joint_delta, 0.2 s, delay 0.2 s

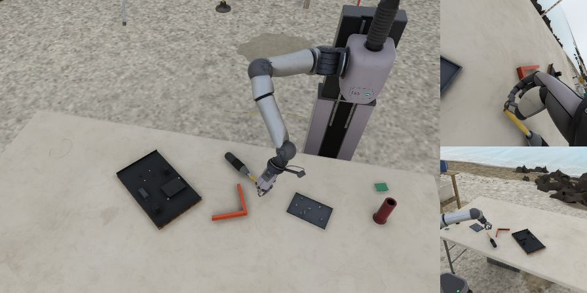R joints 111 57 39 103 59 57 -84, 496 -301 37, -15 2 -99, 77 -62 -13, 0, tips 15 34 90, 16 45 91, 5 37 57, -8 35 51. Torso joints 740. Base. Camera 1227 -302 1125, -64 -15 -76, -22 98 -1

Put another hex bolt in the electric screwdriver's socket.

R470502480564345534645500t500501500i500499499m500500500r500500499 B500500500
